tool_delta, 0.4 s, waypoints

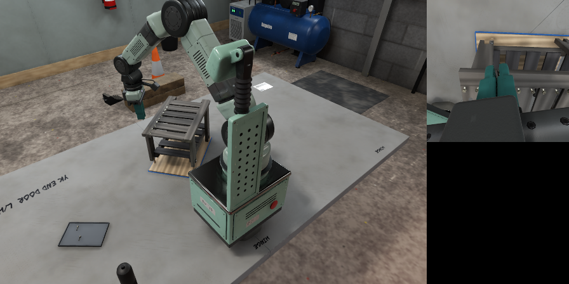R -302 637 1000, 5 100 0, 0 0 100, 6. Camera 1644, -1 61 79, 100 2 0

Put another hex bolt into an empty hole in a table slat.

R446608490508472549494
